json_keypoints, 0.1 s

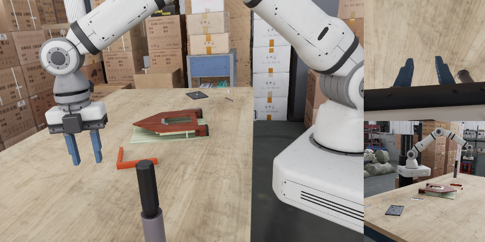R 448 507 162, 0 -1 -100, -67 -74 1, 38. Base. Camera -86 729 427, 67 -66 -34, -72 -69 -8
{"arm": {"points": [448.7, 507.6, 281.8, 467.6, 528.4, 161.6, 428.9, 485.3, 162.0]}, "base": [0.0, 0.0, 0.000]}

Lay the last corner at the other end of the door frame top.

{"arm": {"points": [404.3, 537.4, 283.5, 421.7, 560.6, 163.5, 386.5, 514.5, 163.5]}}
